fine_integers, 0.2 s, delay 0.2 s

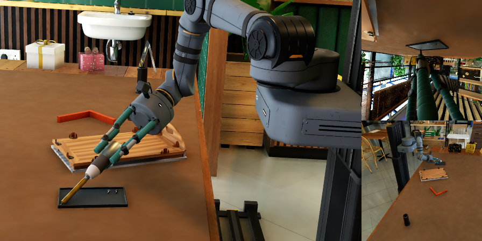R 489 -1 77, 53 71 -46, -73 10 -68, 37. Base. Camera 337 1227 528, -1 -96 -28, -100 -1 6
48928,-51,7746,-16072,12689,388,3666,0,0,0

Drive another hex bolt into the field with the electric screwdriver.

48963,-20,7733,-16710,11798,-343,1972,-1,-15,-2
